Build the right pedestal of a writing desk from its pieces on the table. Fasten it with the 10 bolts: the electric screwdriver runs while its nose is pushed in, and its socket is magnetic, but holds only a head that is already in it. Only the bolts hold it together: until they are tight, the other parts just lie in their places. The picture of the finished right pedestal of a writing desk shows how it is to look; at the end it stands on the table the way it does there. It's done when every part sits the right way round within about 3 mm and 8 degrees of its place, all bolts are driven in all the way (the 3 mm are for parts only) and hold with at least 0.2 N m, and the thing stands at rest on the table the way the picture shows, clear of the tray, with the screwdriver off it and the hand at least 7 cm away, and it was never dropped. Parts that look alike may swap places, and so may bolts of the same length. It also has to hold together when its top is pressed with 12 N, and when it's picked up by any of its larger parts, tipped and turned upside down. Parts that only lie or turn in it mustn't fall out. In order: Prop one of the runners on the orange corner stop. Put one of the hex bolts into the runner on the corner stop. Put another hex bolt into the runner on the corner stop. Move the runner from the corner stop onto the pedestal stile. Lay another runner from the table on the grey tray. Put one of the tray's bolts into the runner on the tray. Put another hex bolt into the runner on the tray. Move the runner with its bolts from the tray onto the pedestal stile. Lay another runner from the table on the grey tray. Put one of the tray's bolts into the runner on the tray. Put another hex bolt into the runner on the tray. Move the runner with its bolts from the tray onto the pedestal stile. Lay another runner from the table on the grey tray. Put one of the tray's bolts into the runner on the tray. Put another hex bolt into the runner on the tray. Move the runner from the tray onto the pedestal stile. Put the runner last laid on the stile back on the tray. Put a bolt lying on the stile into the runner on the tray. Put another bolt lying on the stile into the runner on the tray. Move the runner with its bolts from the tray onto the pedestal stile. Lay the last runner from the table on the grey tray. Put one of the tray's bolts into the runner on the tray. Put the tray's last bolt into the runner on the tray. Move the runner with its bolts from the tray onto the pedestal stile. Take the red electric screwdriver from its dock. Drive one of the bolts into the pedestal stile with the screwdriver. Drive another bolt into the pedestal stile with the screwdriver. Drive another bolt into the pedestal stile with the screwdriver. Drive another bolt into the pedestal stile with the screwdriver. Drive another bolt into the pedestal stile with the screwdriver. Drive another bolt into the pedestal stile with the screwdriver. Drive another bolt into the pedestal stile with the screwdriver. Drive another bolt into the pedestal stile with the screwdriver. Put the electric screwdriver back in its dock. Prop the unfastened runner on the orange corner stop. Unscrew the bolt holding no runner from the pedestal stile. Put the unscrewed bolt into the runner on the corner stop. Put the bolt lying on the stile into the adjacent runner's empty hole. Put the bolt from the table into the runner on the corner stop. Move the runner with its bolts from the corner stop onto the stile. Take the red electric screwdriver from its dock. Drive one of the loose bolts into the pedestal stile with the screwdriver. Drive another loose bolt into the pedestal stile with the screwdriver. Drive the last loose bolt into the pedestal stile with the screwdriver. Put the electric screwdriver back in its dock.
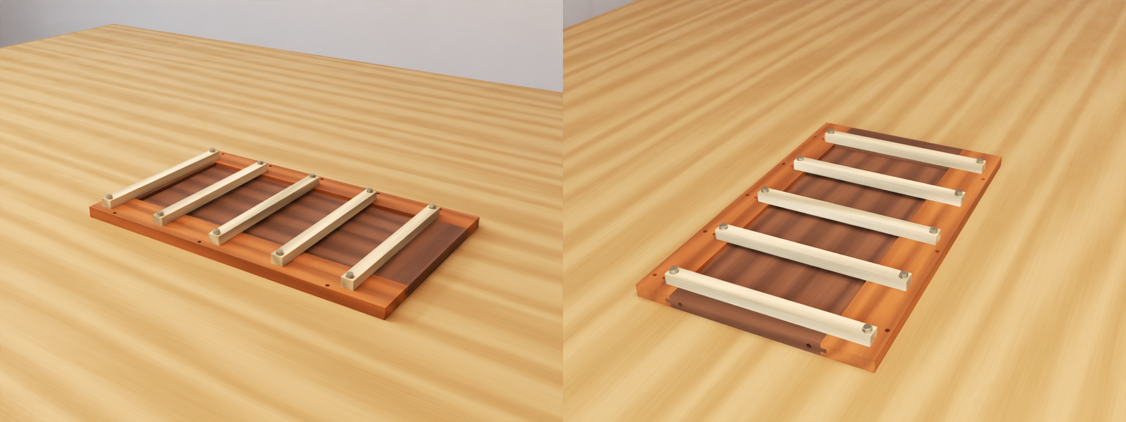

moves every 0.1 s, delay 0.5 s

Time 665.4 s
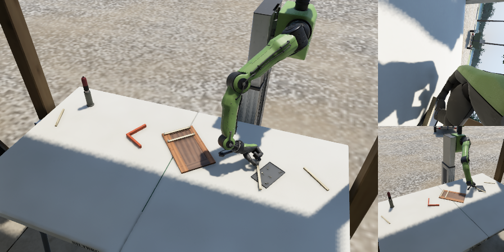C540 R591791523565553446558512581000t518539606i520551608m507544568r490541560e559697561

R499500500499503493500
R499501501498503494500
R499501500499503496500
hold
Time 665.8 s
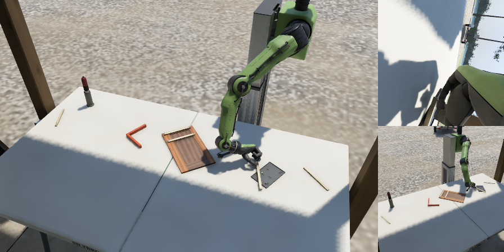C540 R591791523568545442563506578000t518539606i520551608m507544568r490541560e562704565

hold
hold
hold
hold
